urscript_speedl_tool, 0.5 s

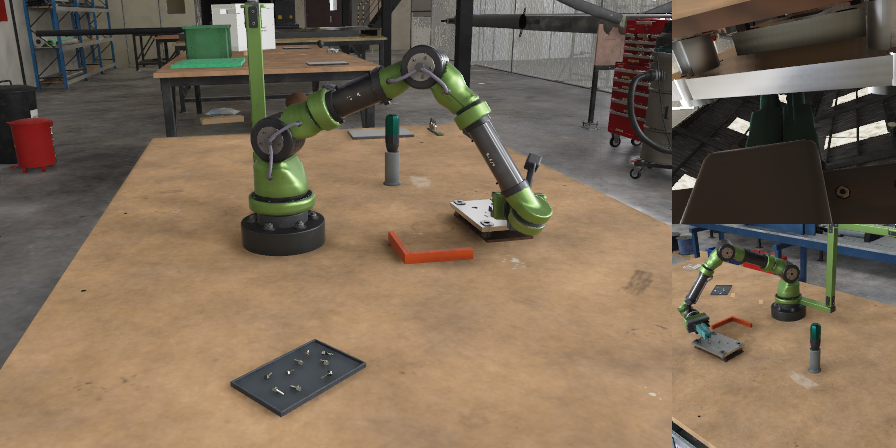R 350 373 1249, 11 17 98, -99 -2 11, 6. Camera 1199, -1 32 95, 100 2 0

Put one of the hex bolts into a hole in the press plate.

speedl(in_tool([0.013, -0.002, 0.006, 0.01, -0.02, -0.03]), a=5)
rq_move(245)
